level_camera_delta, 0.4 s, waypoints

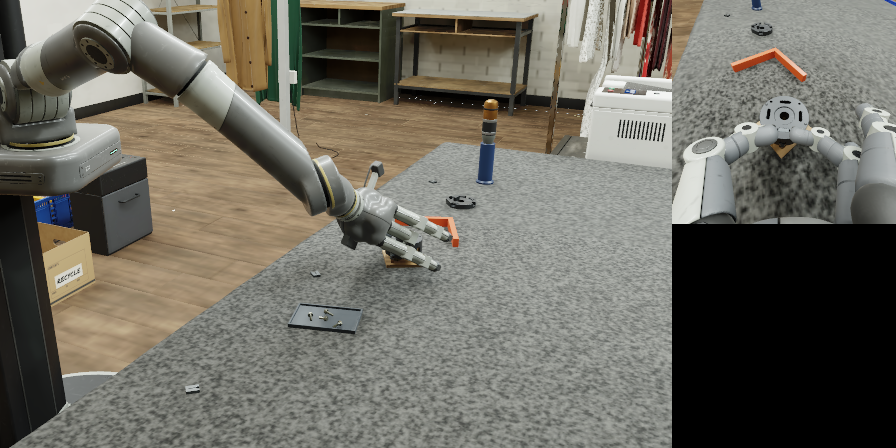R 120 520 1281, 53 58 62, 76 0 -65, 13, tips 0 -19 158, 30 101 173, 0 17 160, -30 101 174. Base. Camera 1339, 0 36 93, 100 0 0

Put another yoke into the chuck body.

R496493496500500500501t500500500i500523484m500501500r500523484
